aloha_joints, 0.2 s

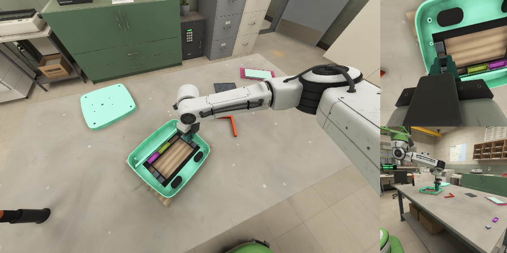R joints 40 77 -111 107 79 -75 -138, 788 77 815, -13 5 -99, -48 87 10, 19. Torso joints 440. Base. Head -20 56. Camera 509 171 1349, 52 -19 -83, -34 -94 0
[0.690, 1.346, -1.935, 1.871, 1.379, -1.300, -2.416, 0.20, 0.440, 0.000, 0.000, 0.000, -0.347, 0.979]

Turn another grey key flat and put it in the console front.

[0.694, 1.336, -1.936, 1.859, 1.381, -1.293, -2.431, 0.10, 0.440, 0.000, 0.000, 0.000, -0.346, 0.979]
